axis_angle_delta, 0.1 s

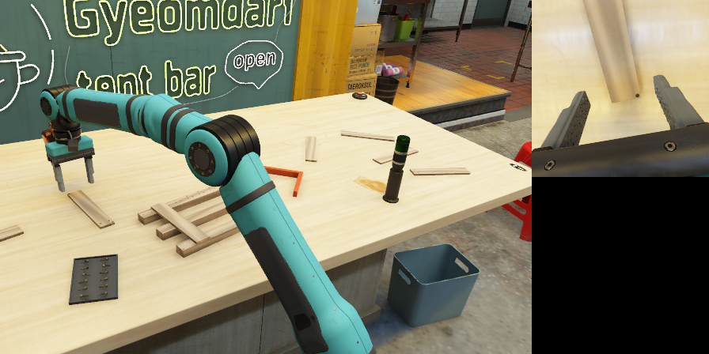R 946 255 46, -13 -1 -99, -8 100 0, 70. Base. Camera -274 584 725, 68 -56 -47, -60 -80 7

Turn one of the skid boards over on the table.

position: 0.5 0.1 -0.6; gripper: 6.7
